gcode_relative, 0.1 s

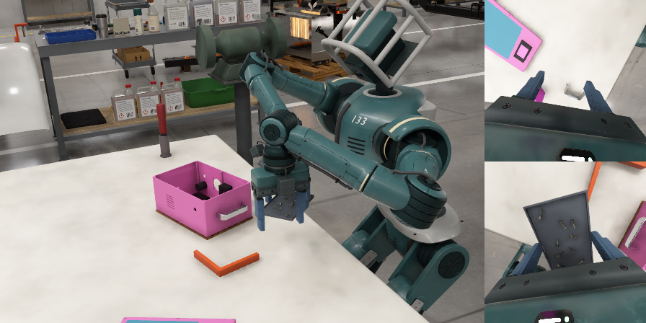R 329 79 179, 0 0 -100, 75 -66 0, 96. L 422 339 268, 0 0 -100, -100 -8 0, 77. Base. Camera 713 1352 833, -19 -91 -38, -97 23 -5

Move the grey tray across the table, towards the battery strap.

T1 G91 G1 X0.0 Y0.0 Z0.0 A0.0 B0.0 C0.0 S85.9
M100 (base) 0.0 4.8 -0.2
